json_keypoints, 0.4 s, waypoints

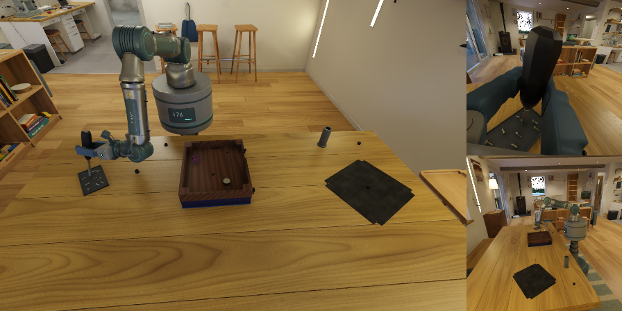R 506 -340 901, -28 -96 -8, -93 29 -23, 31. Base. Camera 1226 201 1467, -74 7 -67, 7 100 2
{"arm": {"points": [539.5, -225.2, 910.9, 529.4, -347.4, 906.7, 482.1, -332.4, 894.8]}, "base": [0.0, 0.0, 0.000]}

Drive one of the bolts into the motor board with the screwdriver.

{"arm": {"points": [564.8, -240.8, 915.2, 512.9, -348.9, 903.7, 496.2, -338.6, 899.7]}}
